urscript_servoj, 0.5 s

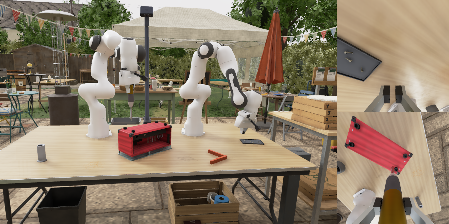R joints -8 -24 36 132 16 68 -47, 439 -116 1141, 0 3 -100, 92 -40 -1, 34. L joints -15 8 -30 151 17 37 -32, 325 632 850, -8 -23 -97, 50 -85 17, 9. Camera 1767 -81 1281, -97 14 -19, 13 99 2
servoj([-0.1419, -0.4240, 0.6259, 2.2977, 0.2854, 1.1931, -0.8196]) # right
rq_move(147) # right
servoj([-0.2663, 0.1458, -0.5310, 2.6304, 0.3051, 0.6379, -0.5541]) # left
rq_move(228) # left

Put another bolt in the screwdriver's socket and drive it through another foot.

servoj([-0.1482, -0.4346, 0.5834, 2.3898, 0.2787, 1.1292, -0.8830]) # right
rq_move(179) # right
servoj([-0.3927, 0.2706, -0.4877, 2.6863, 0.3429, 0.2962, -0.8158]) # left
rq_move(225) # left
